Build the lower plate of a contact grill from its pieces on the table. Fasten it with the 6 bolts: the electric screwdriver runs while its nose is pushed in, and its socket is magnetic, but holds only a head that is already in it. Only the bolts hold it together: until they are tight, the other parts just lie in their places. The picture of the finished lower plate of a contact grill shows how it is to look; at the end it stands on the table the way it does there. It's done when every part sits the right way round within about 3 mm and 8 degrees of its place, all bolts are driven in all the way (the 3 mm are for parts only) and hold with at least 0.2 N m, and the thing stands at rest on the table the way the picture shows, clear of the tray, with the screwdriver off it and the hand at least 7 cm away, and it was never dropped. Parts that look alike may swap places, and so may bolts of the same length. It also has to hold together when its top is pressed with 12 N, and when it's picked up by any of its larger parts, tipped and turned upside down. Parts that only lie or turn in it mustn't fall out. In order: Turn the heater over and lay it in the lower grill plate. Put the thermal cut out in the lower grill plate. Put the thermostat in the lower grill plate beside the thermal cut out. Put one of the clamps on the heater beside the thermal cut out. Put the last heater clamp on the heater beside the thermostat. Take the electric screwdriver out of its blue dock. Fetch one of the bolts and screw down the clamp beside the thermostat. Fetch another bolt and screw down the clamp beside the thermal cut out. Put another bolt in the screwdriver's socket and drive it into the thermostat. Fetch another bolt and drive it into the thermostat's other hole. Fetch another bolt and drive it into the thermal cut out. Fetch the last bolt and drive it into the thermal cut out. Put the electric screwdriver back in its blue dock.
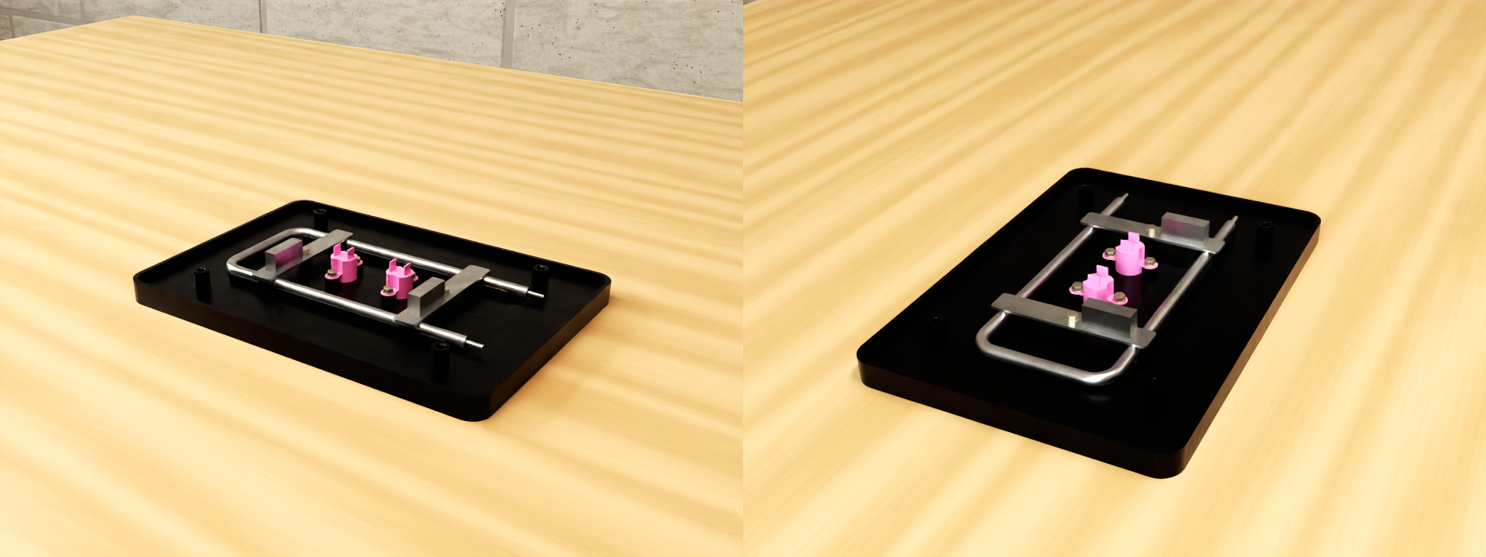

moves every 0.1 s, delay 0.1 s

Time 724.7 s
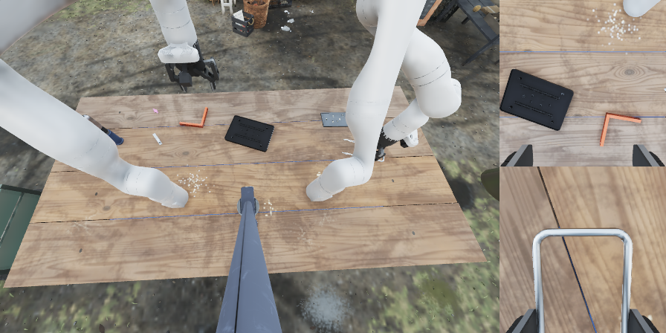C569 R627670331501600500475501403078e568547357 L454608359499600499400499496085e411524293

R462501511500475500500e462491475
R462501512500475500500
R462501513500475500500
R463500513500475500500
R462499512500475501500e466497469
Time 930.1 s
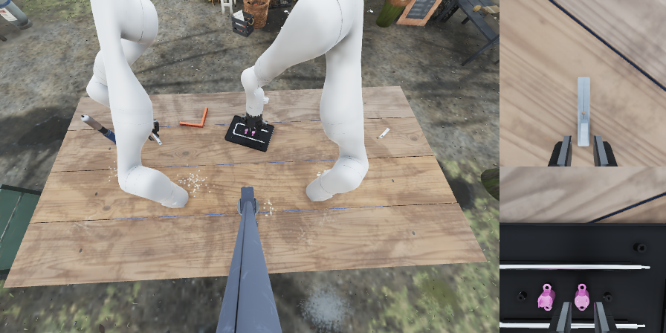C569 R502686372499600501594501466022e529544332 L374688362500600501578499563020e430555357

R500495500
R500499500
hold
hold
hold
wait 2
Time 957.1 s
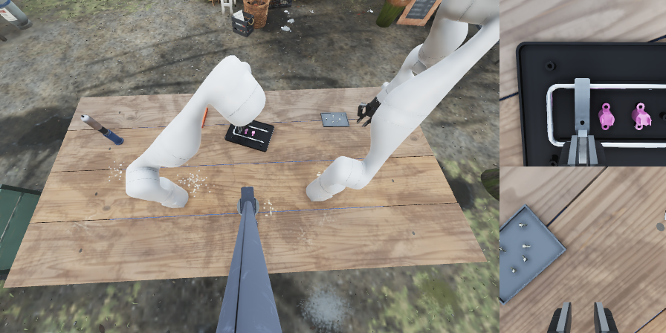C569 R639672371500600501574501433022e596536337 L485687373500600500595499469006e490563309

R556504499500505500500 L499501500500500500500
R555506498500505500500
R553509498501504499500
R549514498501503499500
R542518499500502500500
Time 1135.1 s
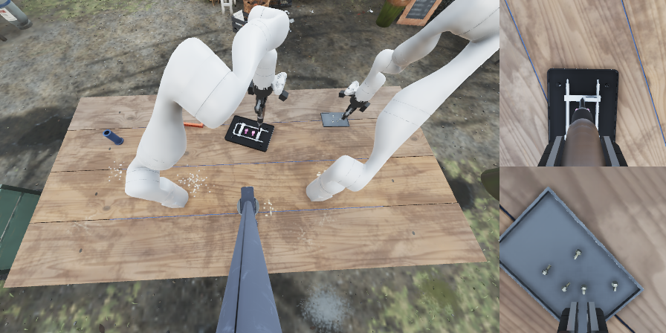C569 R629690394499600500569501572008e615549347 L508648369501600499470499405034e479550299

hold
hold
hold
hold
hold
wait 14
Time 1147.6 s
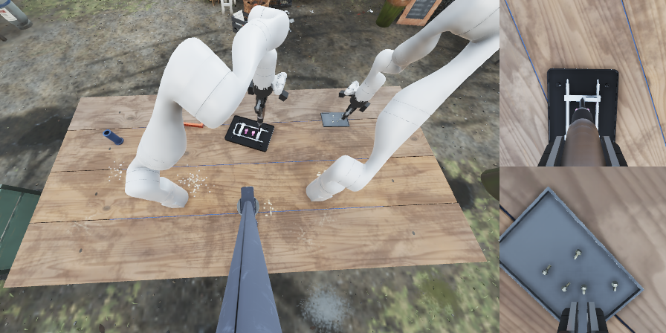C569 R629690394499600500569501572008e615549347 L508648369501600499470499405034e479550299

hold
hold
hold
hold
hold
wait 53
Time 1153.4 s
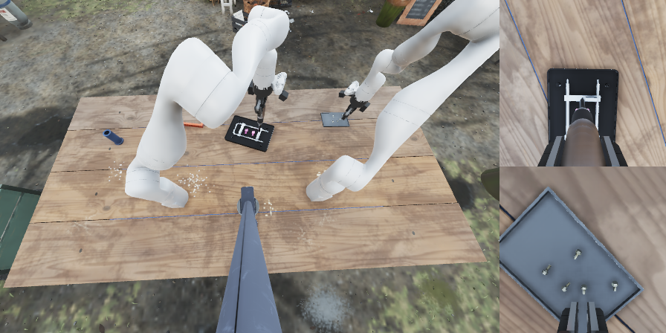C569 R629690394499600500569501572008e615549347 L508648369501600499470499405034e479550299

hold
hold
hold
hold
hold
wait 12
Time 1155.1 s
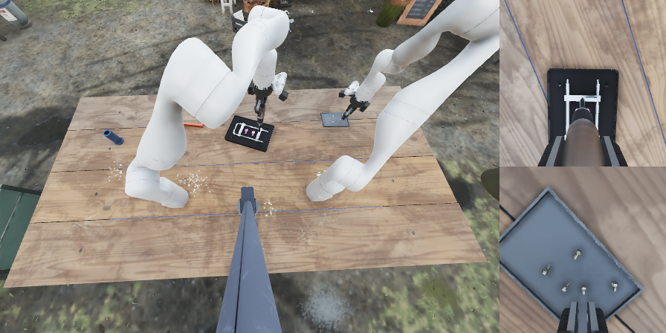C569 R629690394499600500569501572008e615549347 L508648369501600499470499405034e479550299

hold
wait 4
L500500500
L500502500
L499504500
L499505500
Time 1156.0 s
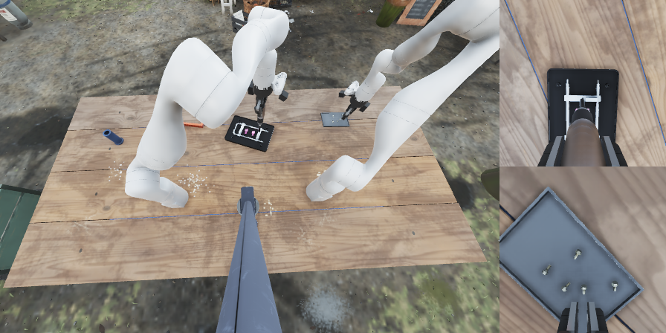C569 R629690394499600500569501572008e615549347 L508648369501600499470499405034e480550299

L499504500
L499504500
L499504500
L500504500
L500503500
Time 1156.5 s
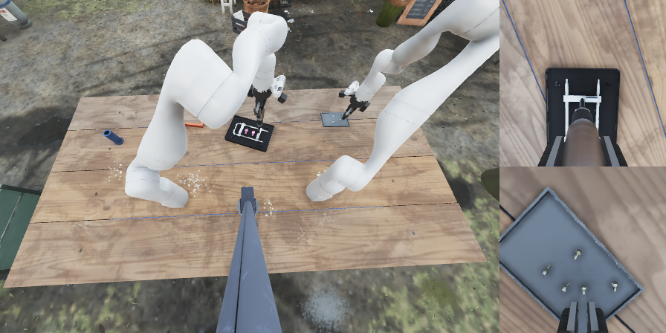C569 R629690394499600500569501572008e615549347 L508651369501600499470499405034e480551300

L500502500
hold
hold
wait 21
L500500500
L500501500
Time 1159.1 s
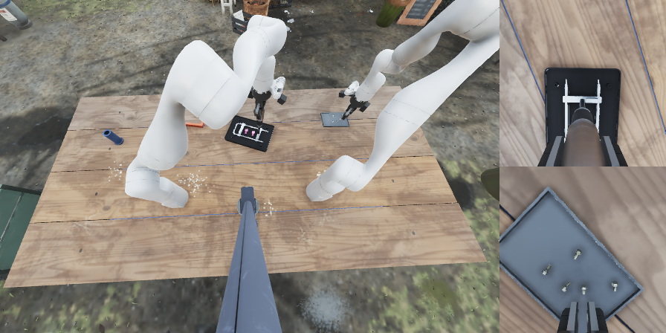C569 R629690394499600500569501572008e615549347 L508652369501600499470499405034e481551300

L500503500
L500504500
L500503500
hold
hold
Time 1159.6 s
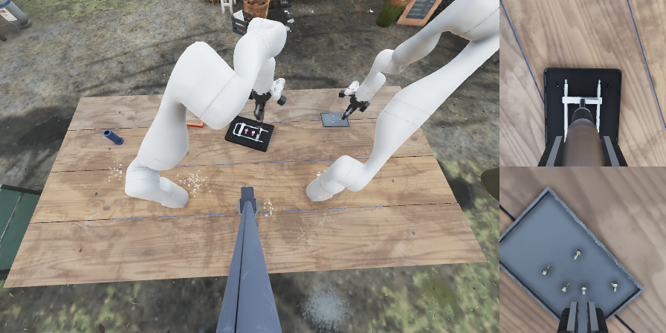C569 R629690394499600500569501572008e615549347 L508654369501600499470499405034e481552300

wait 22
L499501500
hold
L499501499
L499501499
L498501499
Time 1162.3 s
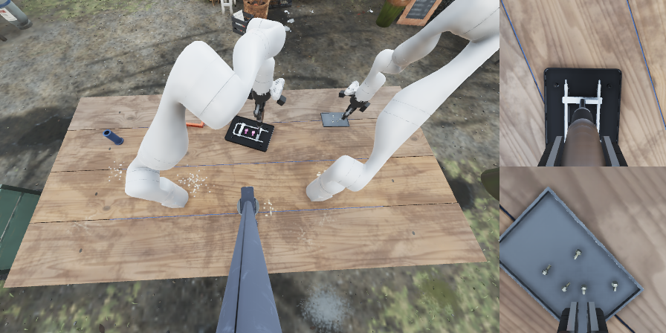C569 R629690394499600500569501572008e615549347 L507654369501600499470499405034e481551300

hold
hold
hold
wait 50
R500503500 L500501500
R501505501 L502502500
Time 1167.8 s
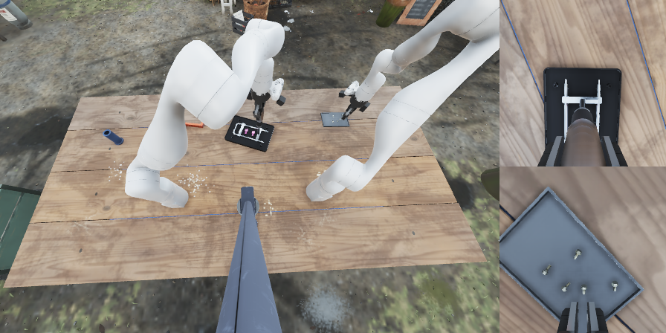C569 R629690394499600500569501572008e615549347 L507654369502600499470500405034e480551300

R501508500 L502504500
R501507500 L501506501
R500508499 L500506500
R501507500 L500506500
R500507500
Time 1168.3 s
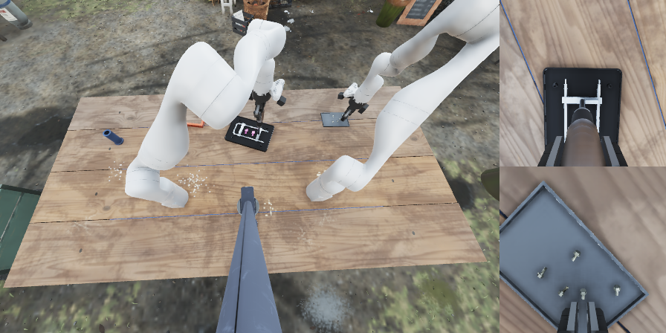C569 R630694394499600500569501572008e616551349 L508655369501600499470499405034e481552300

R500506500 L501505499
R500504499
R501502500
R501502500500500500495 L500505500
hold
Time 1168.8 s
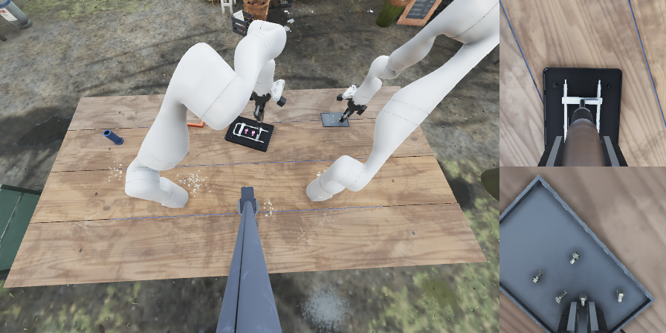C569 R630696394499600500569501572008e617552350 L508655369501600499470499405034e482552300

L501505500
hold
R500499499
hold
R500502500 L500505500
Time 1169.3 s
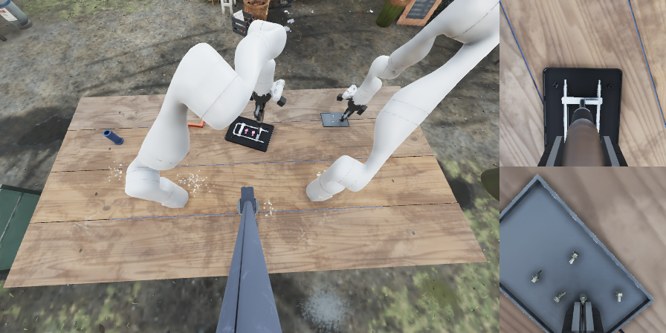C569 R630696394499600500569501572002e617552350 L508655369501600499470499405034e482552300

hold
hold
hold
L501505500
L500505499
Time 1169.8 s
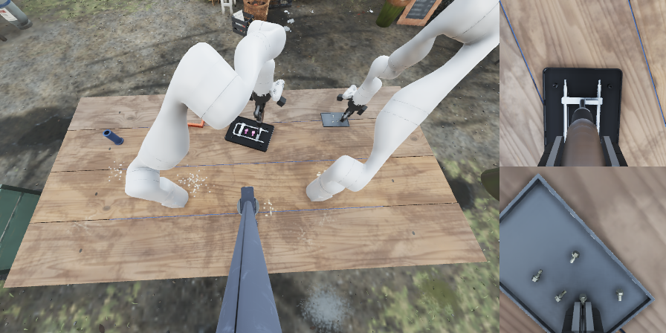C569 R630696394499600500569501572002e617552350 L508655369501600499470499405034e482552300

hold
hold
hold
hold
hold
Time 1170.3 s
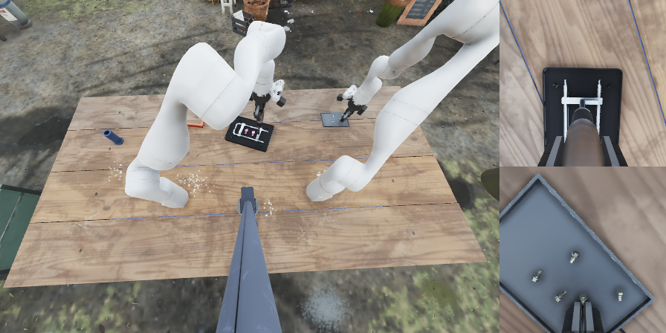C569 R630696394499600500569501572002e617552350 L508656369501600499470499405034e482552300

L500505500
hold
hold
hold
L501505500
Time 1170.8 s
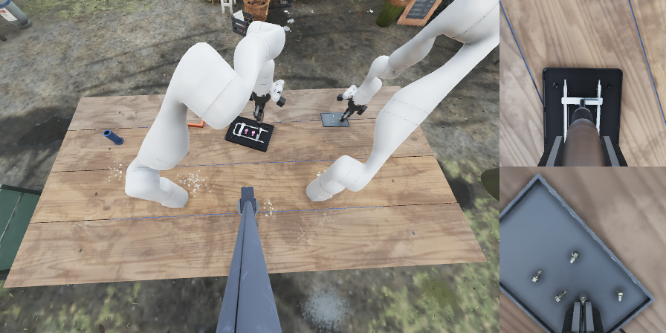C569 R630696394499600500569501572002e617552350 L507656369501600499470499405034e482552300

hold
L500505500500501500500
L500505500
hold
hold
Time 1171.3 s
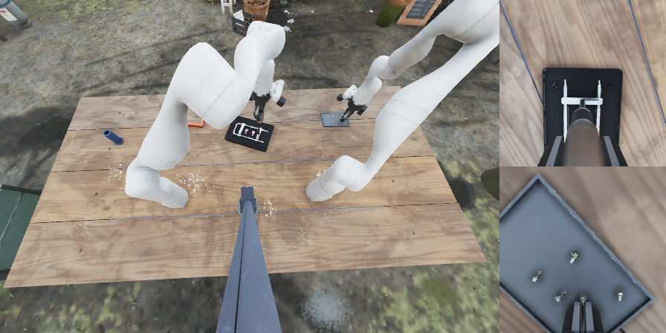C569 R630696394499600500569501572002e617552350 L507656369501600498470499405034e482552301

hold
hold
hold
hold
hold
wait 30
